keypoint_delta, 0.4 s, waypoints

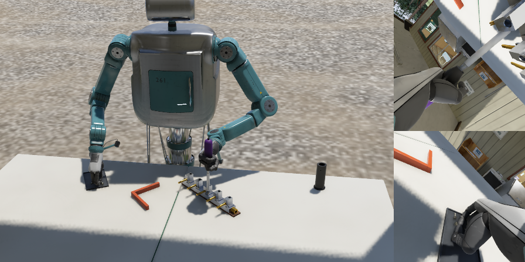R -450 1082 1738, 0 100 0, -11 0 -99, 0, tips 18 40 105, 19 54 107, 6 45 62. L 59 891 1546, 46 1 -89, 88 11 45, 0, tips 35 -64 103, 20 -37 68, 6 -37 67. Base. Camera 1841, -1 43 90, 100 2 0

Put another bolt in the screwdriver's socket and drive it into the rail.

R510473493510499500510499500t500504498i500495498m500500500 L470472502497541503498535503t499498499i501492490m500490490
